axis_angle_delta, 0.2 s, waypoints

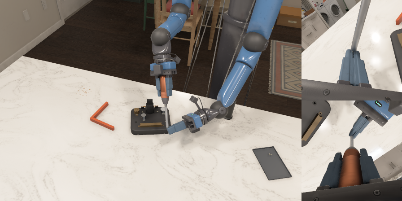R 512 97 982, 34 50 -79, -33 86 40, 32. L 554 179 860, 92 -35 -18, -38 -70 -60, 1. Base. Camera 1082 658 1674, -49 -55 -68, -75 66 0

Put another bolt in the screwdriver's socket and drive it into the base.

right position: 0.0 0.0 0.0; rotation: -0.82 0.54 0.18 0.2; gripper: 0.0
left position: 0.0 0.0 0.1; rotation: -0.35 -0.89 -0.29 0.2; gripper: 0.0
base: 0.0 0.0 0.0
